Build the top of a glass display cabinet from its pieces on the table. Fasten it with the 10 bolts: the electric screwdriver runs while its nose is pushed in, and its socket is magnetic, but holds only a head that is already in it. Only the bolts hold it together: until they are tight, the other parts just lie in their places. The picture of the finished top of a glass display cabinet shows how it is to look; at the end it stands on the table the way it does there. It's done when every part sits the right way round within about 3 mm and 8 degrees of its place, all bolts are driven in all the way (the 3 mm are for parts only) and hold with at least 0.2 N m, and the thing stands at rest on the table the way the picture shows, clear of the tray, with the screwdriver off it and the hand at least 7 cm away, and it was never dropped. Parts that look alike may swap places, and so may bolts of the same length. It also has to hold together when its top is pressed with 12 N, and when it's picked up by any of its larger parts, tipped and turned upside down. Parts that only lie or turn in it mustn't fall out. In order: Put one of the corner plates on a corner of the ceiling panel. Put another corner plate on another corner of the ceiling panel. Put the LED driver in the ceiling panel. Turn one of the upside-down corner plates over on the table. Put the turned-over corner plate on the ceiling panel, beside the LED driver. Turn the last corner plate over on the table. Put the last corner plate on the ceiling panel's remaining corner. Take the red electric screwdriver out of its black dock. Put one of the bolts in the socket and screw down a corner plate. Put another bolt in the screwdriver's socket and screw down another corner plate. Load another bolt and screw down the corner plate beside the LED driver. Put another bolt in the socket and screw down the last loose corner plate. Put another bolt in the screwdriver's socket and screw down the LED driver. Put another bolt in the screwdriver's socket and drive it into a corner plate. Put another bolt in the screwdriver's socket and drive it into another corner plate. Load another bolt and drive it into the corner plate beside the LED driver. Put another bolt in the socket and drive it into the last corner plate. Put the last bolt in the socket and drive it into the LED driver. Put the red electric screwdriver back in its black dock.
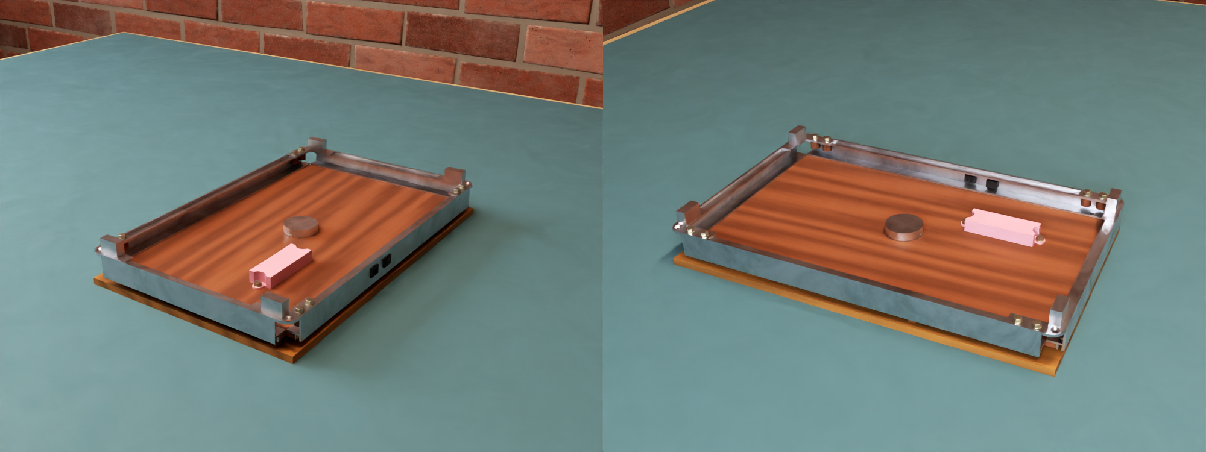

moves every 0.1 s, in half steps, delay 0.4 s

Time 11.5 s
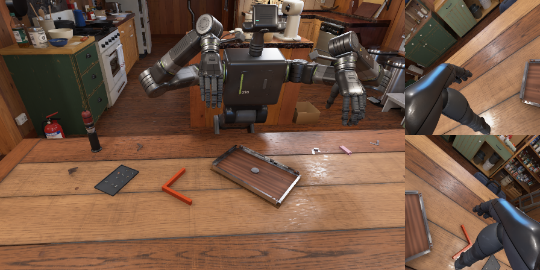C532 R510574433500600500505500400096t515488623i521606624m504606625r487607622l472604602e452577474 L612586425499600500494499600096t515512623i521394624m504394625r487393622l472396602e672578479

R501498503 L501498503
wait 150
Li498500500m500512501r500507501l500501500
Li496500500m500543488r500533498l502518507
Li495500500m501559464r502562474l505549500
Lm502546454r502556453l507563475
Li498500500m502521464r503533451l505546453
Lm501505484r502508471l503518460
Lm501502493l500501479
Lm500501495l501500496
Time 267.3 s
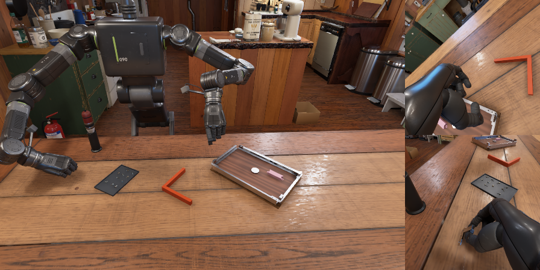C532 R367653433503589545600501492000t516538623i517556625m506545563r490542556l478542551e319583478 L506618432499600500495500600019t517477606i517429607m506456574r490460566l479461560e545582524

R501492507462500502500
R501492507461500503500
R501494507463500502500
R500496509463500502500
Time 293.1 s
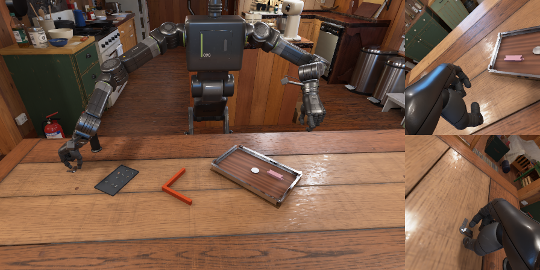C532 R368654438500600500400500509012t515528625i515566626m506543574r490540566l479539560e402578510 L603618454500600500495500600019t517477606i517429607m506456574r490460566l479461560e642582546

R502498501
hold
R499498502i499500499
hold
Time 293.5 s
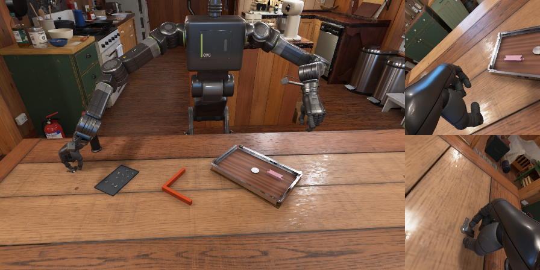C532 R368655438500600500400500509012t515527625i515566626m506543574r490540566l479539560e403579509 L603618454500600500495500600019t517477606i517429607m506456574r490460566l479461560e642582546

hold
hold
Rt500503500
Rt500506500i500497501
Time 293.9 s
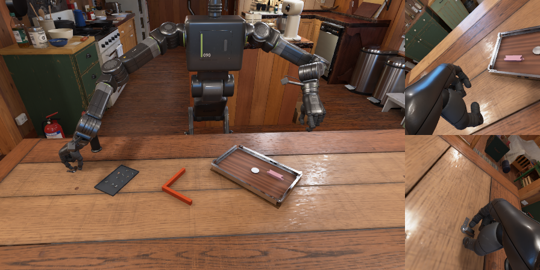C532 R368655438500600500400500509012t515527625i515565625m506543574r490540566l479539560e403579509 L603618454500600500495500600019t517477606i517429607m506456574r490460566l479461560e642582546

R502496501
Rt500506499i500496500
Rt500506500i501493500
Rt500505500i501493500
Rt500504500
Rt500505500i501493500
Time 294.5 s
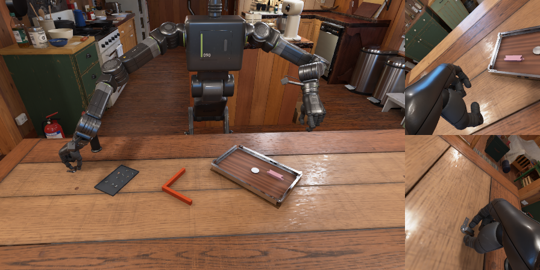C532 R368655438500600500400500509006t515532625i515563626m506543574r490540566l479539560e402579509 L603618454500600500495500600019t517477606i517429607m506456574r490460566l479461560e642582546

Rt500503499i501495499
Rt500508497i501491496m500500497r500501498l500500498
Rt501508497r500500497
Rt501511497i501490497m500500497l501500497
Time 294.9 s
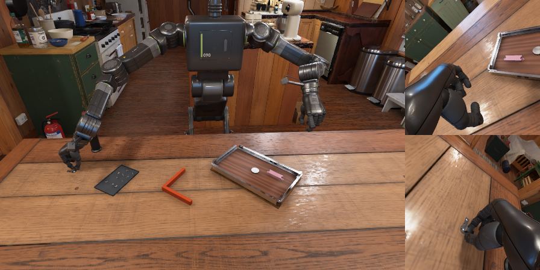C532 R368655438500600500400500509000t515537625i516558626m506543574r490540566l479539560e402579509 L603618454500600500495500600019t517477606i517429607m506456574r490460566l479461560e642582546

Rm500500497r500500497
Rm500500497r500500497l501501497
Rm500500497r500500497
Rm500500497r500500497l500500498
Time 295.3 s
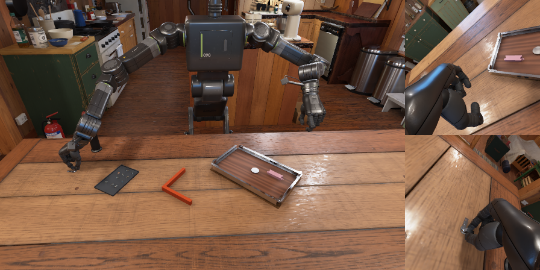C532 R368655438500600500400500509000t515538625i516556625m506544572r490540564l479539558e402579509 L603618454500600500495500600019t517477606i517429607m506456574r490460566l479461560e642582546

R499492502m500500497l500500498
R499480502m500500497r500501498l500501498
R502464501
R502452501t502510497m500501498l500501499
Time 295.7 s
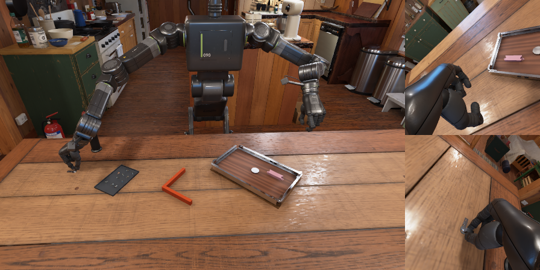C532 R368655438500600500400500509000t515538625i516556626m506544568r490540560l479540554e402579509 L603618454500600500495500600019t517477606i517429607m506456574r490460566l479461560e642582546

R501446503r499501499
R499446502
R499456502r499501499
R500474500r500501499
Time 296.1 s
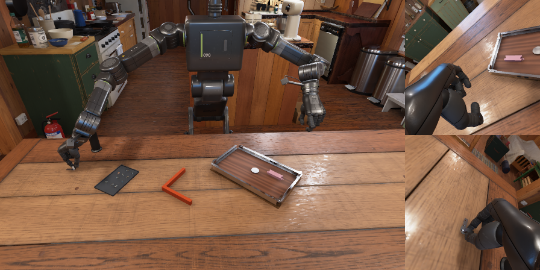C532 R368651438500600500400500509000t515538625i516556626m506544565r490541558l479541553e401577510 L603618454500600500495500600019t517477606i517429607m506456574r490460566l479461560e642582546

hold
hold
hold
hold
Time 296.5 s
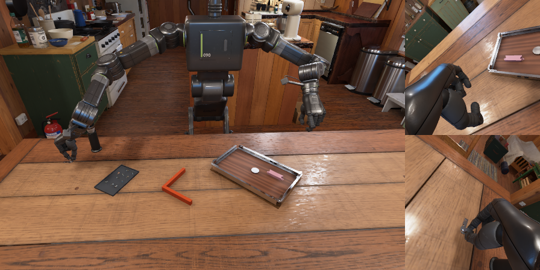C532 R368641438500600500400500509000t515538625i516556626m506545564r490542557l479541552e397573512 L603618454500600500495500600019t517477606i517429607m506456574r490460566l479461560e642582546

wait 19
Rt502510497
hold
hold
hold
hold
hold
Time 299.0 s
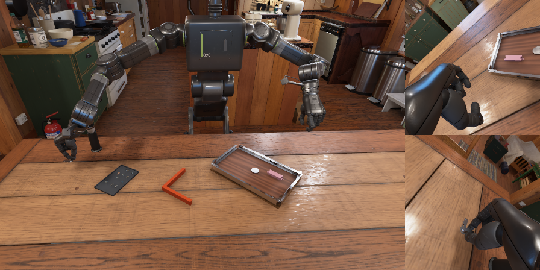C532 R368641438500600500400500509000t515538625i516556626m506545564r490542557l479541552e397573512 L603618454500600500495500600019t517477606i517429607m506456574r490460566l479461560e642582546

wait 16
R504494502
R513484504500496500500
R530476508500488500500
R558480512500476500500
R581490517500466500500
R593494518500462500500e475488533
R594496521500462500500
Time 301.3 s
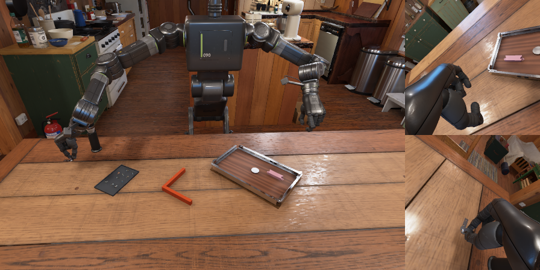C532 R370639438500600500400500507000t515538625i516556626m506545564r490542557l479541552e397573513 L603618454500600500495500600019t517477606i517429607m506456574r490460566l479461560e642582546

R596496522501460498500
R595500523501460498500
R596498522501460498500t502510497
R597500520500460500500
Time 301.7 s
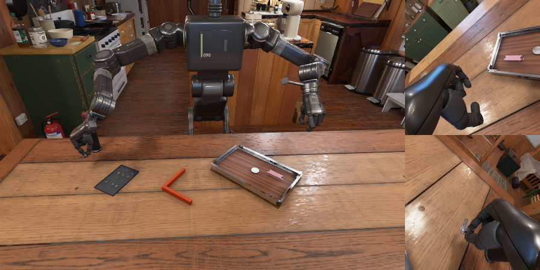C532 R385638441499600499401499485000t515538625i516556626m506545564r490542557l479541552e392571519 L603618454500600500495500600019t517477606i517429607m506456574r490460566l479461560e642582546

R598498518500458500500
R597498515501460498500e502500496
R594498516501460498500
R594498516500460500500
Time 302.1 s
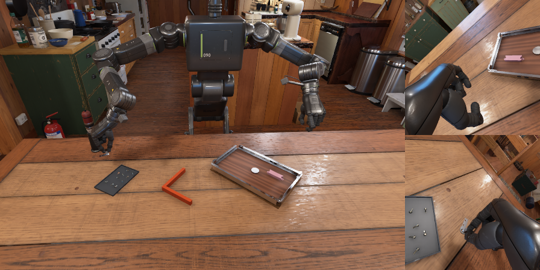C532 R406637446500600500410499456000t515538625i516556626m506545564r490542557l479541552e389571523 L603618454500600500495500600019t517477606i517429607m506456574r490460566l479461560e642582546

R593498518500460500500
R596496517501460498500
R594496516501460498500
R593496518500460500500e517508479
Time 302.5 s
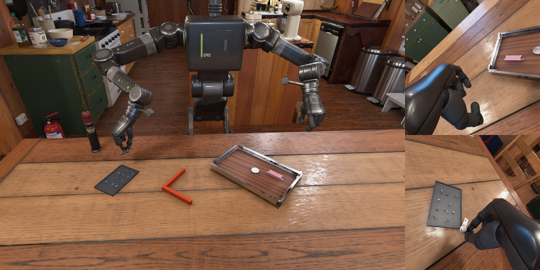C532 R423637448500600500424500435000t515538625i516556626m506545564r490542557l479541552e390571522 L603618454500600500495500600019t517477606i517429607m506456574r490460566l479461560e642582546

R593496518500460500500
R595494519500460500500
R595496519501460498500
R594496521501460498500
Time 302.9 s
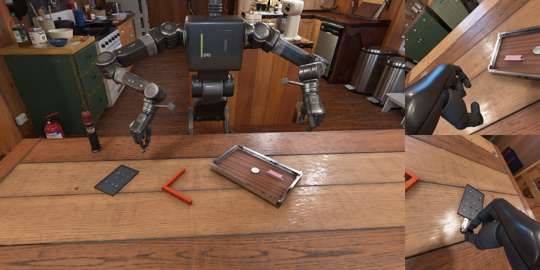C532 R442637452500600500445500417000t515538625i516556626m506545564r490542557l479541552e392574520 L603618454500600500495500600019t517477606i517429607m506456574r490460566l479461560e642582546

R592496520501460498500e528510469
R594498521498460499500
R594498521498460499500
R595496519501460498500
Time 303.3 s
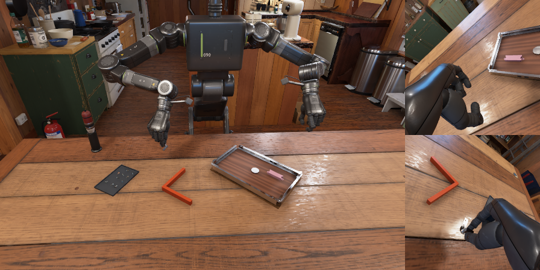C532 R460636456500600500469500405000t515538625i516556626m506545564r490542557l479541552e397576515 L603618454500600500495500600019t517477606i517429607m506456574r490460566l479461560e642582546

R596496517501460498500e545510462
R597496515500460500500
R598498518500460500500
R597498520500460500500
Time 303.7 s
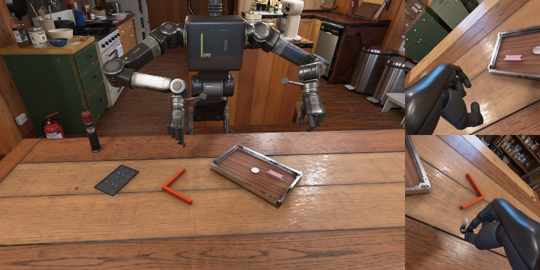C532 R479636460500600500497500400000t515538625i516556626m506545564r490542557l479541552e403579509 L603618454500600500495500600019t517477606i517429607m506456574r490460566l479461560e642582546

R594500521501460498500e554506466
R594500521501460498500
R593500518499460497500
R592500520498460499500
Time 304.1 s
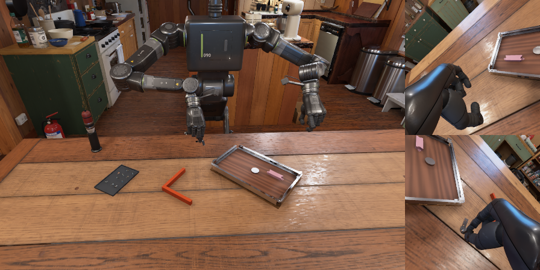C532 R499636463500600500524500403000t515538625i516556626m506545564r490542557l479541552e413582501 L603618454500600500495500600019t517477606i517429607m506456574r490460566l479461560e642582546

R589498518498462499500e563494470
R583496516500464500500
R575494514501468498500
R560500513501472498500
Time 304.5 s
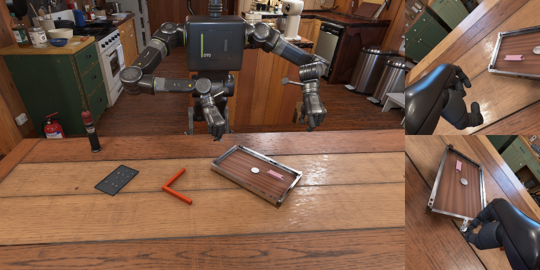C532 R518636467500600500550500413000t515538625i516556626m506545564r490542557l479541552e425583494 L603618454500600500495500600019t517477606i517429607m506456574r490460566l479461560e642582546

R536512508
R513522504500492500500
R501518503
hold
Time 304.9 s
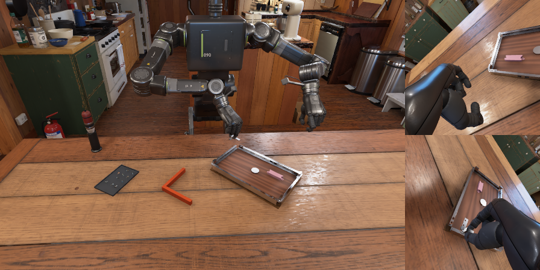C532 R534636470500600501569501427000t515538625i516556626m506545564r490542557l479541552e437582489 L604618454499600500495500600019t517477606i517429607m506456574r490460566l479461560e642582546

hold
hold
hold
hold
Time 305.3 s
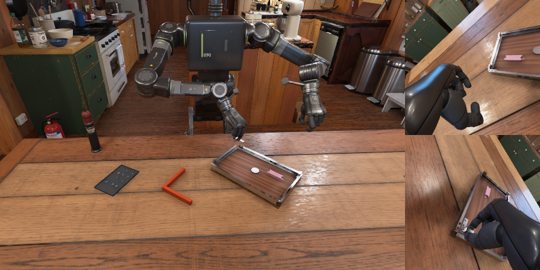C532 R538640470499600501573501432000t515538625i516556626m506545564r490542557l479541552e441584489 L603618454500600500495500600019t517477606i517429607m506456574r490460566l479461560e642582546

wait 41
R497506501
R496518500503498499500
R494528499
R492526498505496498500
R494518499
hold
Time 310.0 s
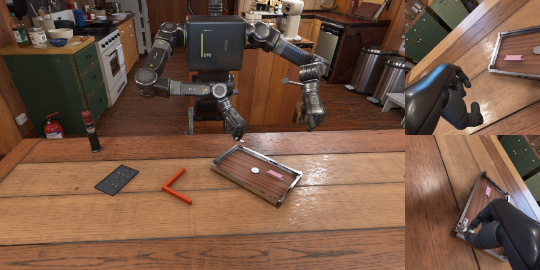C532 R538640470500600501573501432000t515538625i516556626m506545564r490542557l479541552e441584489 L603618454499600500495500600019t517477606i517429607m506456574r490460566l479461560e642582546

hold
hold
R499498502
hold
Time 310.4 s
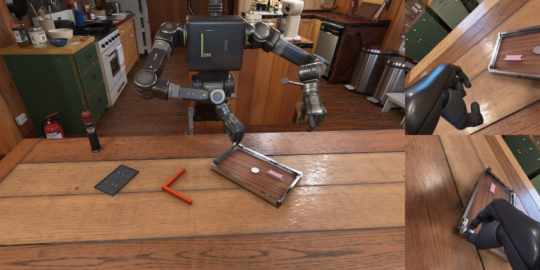C532 R537645470500600504574502433000t515538625i516556626m506545564r490542557l479541552e440586490 L603618454500600500495500600019t517477606i517429607m506456574r490460566l479461560e642582546

R499502502
R499504502
R499506502t501509497
R499506502
R497506501
R497506501
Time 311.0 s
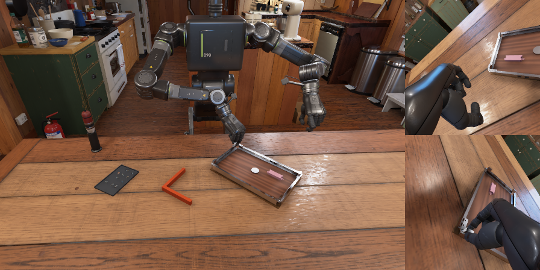C532 R537646470500600504574502433000t515538625i516556626m506545564r490542557l479541552e440586490 L603618454499600500495500600019t517477606i517429607m506456574r490460566l479461560e642582546

R497498501
hold
hold
hold
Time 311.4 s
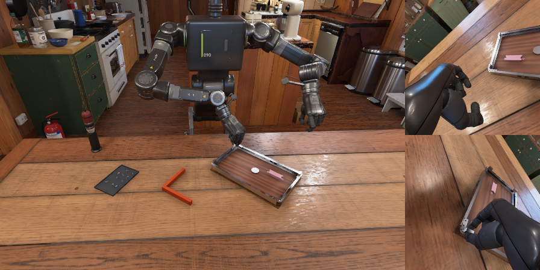C532 R537647470501600503574502433000t515538625i516556626m506545564r490542557l479541552e440587490 L603618454500600500495500600019t517477606i517429607m506456574r490460566l479461560e642582546

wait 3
R498498504
R500500504
R502500505
R504500506
hold
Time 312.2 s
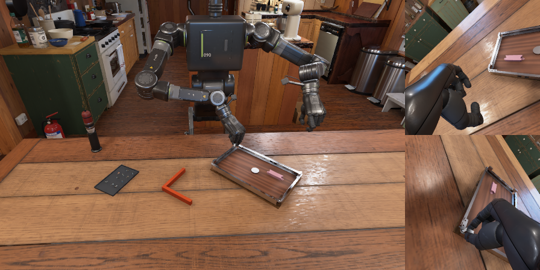C532 R537647470500600504574502433000t515538625i516556626m506545564r490542557l479541552e440587491 L603618454499600500495500600019t517477606i517429607m506456574r490460566l479461560e642582546

R503502504
R504500502
R504500500
R505500498498500499500t503510497
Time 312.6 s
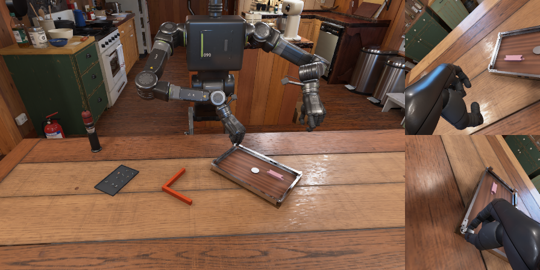C532 R537647470500600503574502433000t515538625i516556626m506545564r490542557l479541552e441587491 L603618454500600500495500600019t517477606i517429607m506456574r490460566l479461560e642582546

R505500498
R503500499497500496500
R501500503496500494500t502511497
R499500502496500494500t502508498i501495498
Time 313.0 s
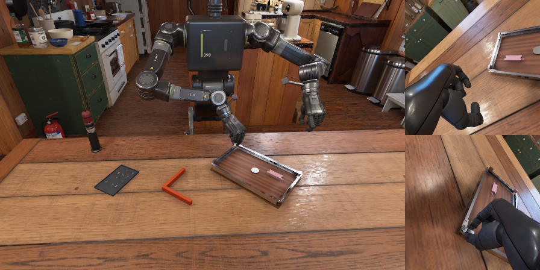C532 R538647470500600503574502433000t514537625i516555626m506545564r490542557l479541552e441587490 L603618454500600500495500600019t517477606i517429607m506456574r490460566l479461560e642582546

R499500502495500496500
R499500502
R499502502
hold
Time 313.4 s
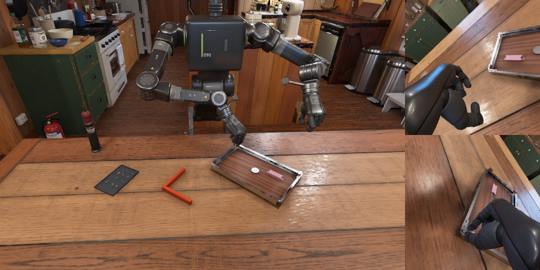C532 R539647470502600502574500433000t515539624i517552625m506545564r490542557l479541552e441588491 L604618454499600500495500600019t517477606i517429607m506456574r490460566l479461560e642582546

hold
hold
hold
Re503584559
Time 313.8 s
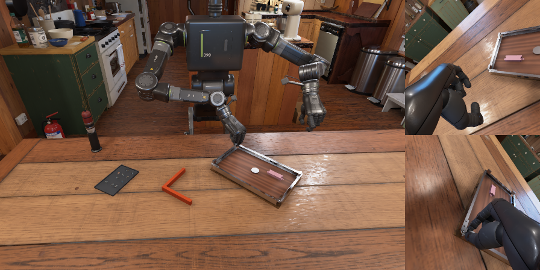C532 R539648470504600500574497433000t515539625i517552625m506545564r490542557l479541552e440589492 L603618454499600500495500600019t517477606i517429607m506456574r490460566l479461560e642582546

Rt502508498
R496504503t500509497i501495498
Ri501493498
hold
hold
